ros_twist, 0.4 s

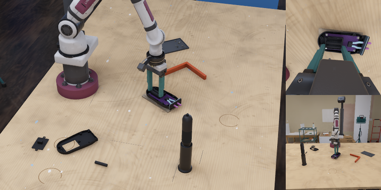R 330 -2 45, 0 0 -100, 86 -51 0, 49. Camera 686 -1460 1160, -21 77 -60, 96 26 -1

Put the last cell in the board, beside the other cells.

twist: {linear: {x: 0.011, y: -0.025, z: 0.067}, angular: {x: 0.00, y: 0.01, z: 0.04}}
gripper: {position: 0.049}
